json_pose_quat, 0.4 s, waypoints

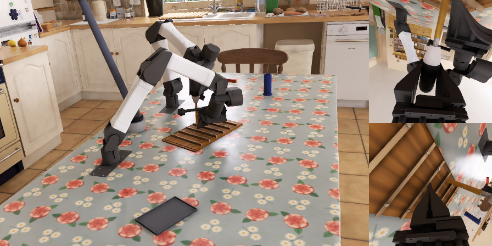R 299 0 792, -38 47 -79, -50 62 61, 0. L 273 50 919, -4 -98 -19, 100 -4 -1, 36. Camera 767 -1321 1389, -34 86 -38, 94 34 -7
{"right": {"position": [0.299, 0.000, 0.792], "rotation": [0.105, 0.316, -0.893, -0.303], "gripper": 0.000}, "left": {"position": [0.273, 0.050, 0.919], "rotation": [0.439, 0.551, 0.538, -0.463], "gripper": 0.036}}

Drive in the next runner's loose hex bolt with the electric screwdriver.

{"right": {"rotation": [0.110, 0.315, -0.893, -0.302]}, "left": {"position": [0.272, 0.053, 0.919], "gripper": 0.026}}
